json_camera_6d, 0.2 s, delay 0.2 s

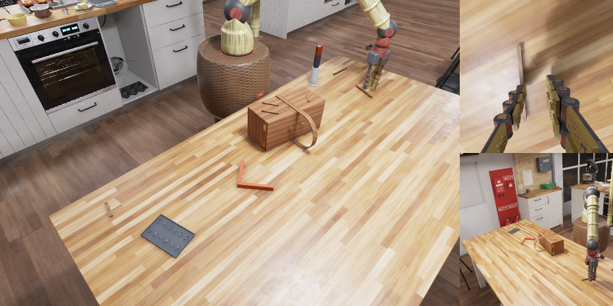R 721 -354 1537, 3 74 67, 94 -24 23, 30. Base. Camera 1587, -2 -74 -67
{"arm": {"position": [0.721, -0.354, 1.537], "rotation": [-0.328, -0.625, 0.708, 0.944, -0.240, 0.225], "gripper": 0.030}, "base": [0.000, 0.000, 0.000]}

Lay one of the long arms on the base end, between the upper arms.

{"arm": {"position": [0.713, -0.344, 1.545], "rotation": [-0.327, -0.627, 0.707, 0.945, -0.235, 0.229], "gripper": 0.030}, "base": [0.000, 0.000, 0.000]}
